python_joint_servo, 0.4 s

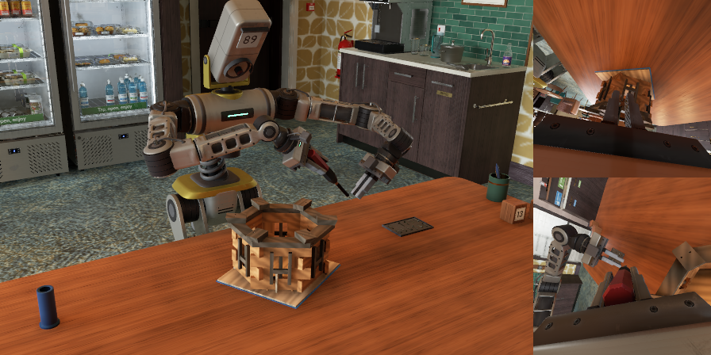R joints 82 27 -73 103 -91 50 -136, 457 85 304, 19 79 -58, 56 -57 -60, 30. L joints 71 62 -72 89 121 -81 110, 445 235 186, -12 -64 -76, 99 -8 -9, 12. Torso joints 394. Base. Camera 1688 -857 827, -80 49 -34, 52 85 1
right.servo_j([1.425, 0.477, -1.269, 1.797, -1.595, 0.876, -2.373])
right.gripper.move(0.030)
left.servo_j([1.244, 1.079, -1.261, 1.554, 2.104, -1.408, 1.924])
left.gripper.move(0.012)
torso.move(0.394)
base.move(0.000, 0.000, 0.000)

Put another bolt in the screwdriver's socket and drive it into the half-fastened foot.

right.servo_j([1.674, 0.386, -1.278, 1.731, -1.510, 1.189, -2.283])
right.gripper.move(0.000)
left.servo_j([1.225, 1.171, -1.238, 1.542, 1.973, -1.490, 1.520])
